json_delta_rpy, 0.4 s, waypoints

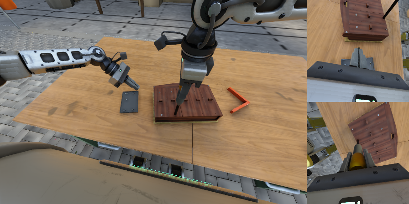R 348 -36 989, 0 -1 -100, 100 0 0, 34. L 446 168 861, 0 -71 -70, -100 -1 1, 2. Base. Head 11 55. Camera 110 14 1238, 57 11 -82, 20 -98 0

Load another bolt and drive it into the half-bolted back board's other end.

{"right": {"position": {"x": 0.0, "y": -0.2, "z": -6.3}, "rotation": {"roll": 0.3, "pitch": 0.1, "yaw": 0.0}, "grip": 0.22}, "left": {"position": {"x": 3.9, "y": -4.1, "z": 1.7}, "rotation": {"roll": -2.0, "pitch": -0.4, "yaw": -0.5}, "grip": 0.00}}
